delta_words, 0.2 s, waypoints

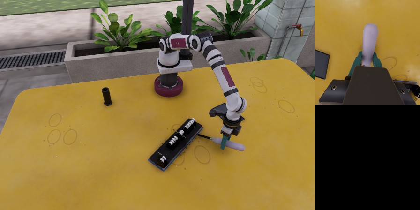R 281 816 624, 1 100 2, -63 2 -77, 30. Camera 860, -2 68 73, 100 2 0

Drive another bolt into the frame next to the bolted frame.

R left 1 up 1 away 2 tipaway 0 close 30
